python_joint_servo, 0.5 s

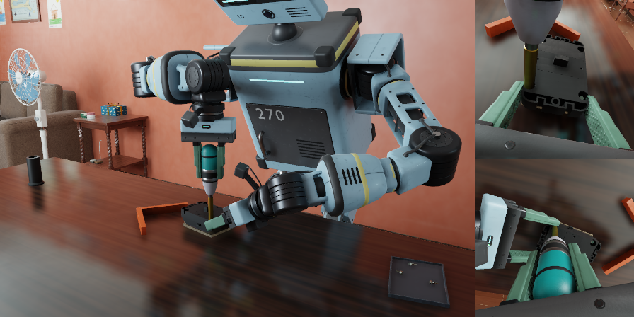R joints 120 4 -85 78 -91 95 47, 519 35 150, -2 -1 -100, 44 -90 0, 35. L joints 89 40 -80 92 -55 49 -76, 488 49 32, -14 -86 -50, -99 16 0, 75. Torso joints 365. Base. Camera 1237 604 414, -80 -55 -25, -57 82 -1
right.servo_j([2.088, 0.077, -1.490, 1.355, -1.582, 1.657, 0.826])
right.gripper.move(0.035)
left.servo_j([1.553, 0.701, -1.393, 1.598, -0.966, 0.857, -1.324])
left.gripper.move(0.075)
torso.move(0.365)
base.move(0.000, 0.000, 0.000)

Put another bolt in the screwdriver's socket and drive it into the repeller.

right.servo_j([2.080, 0.078, -1.495, 1.357, -1.587, 1.649, 0.826])
right.gripper.move(0.000)
left.servo_j([1.553, 0.701, -1.393, 1.598, -0.966, 0.858, -1.325])
left.gripper.move(0.065)
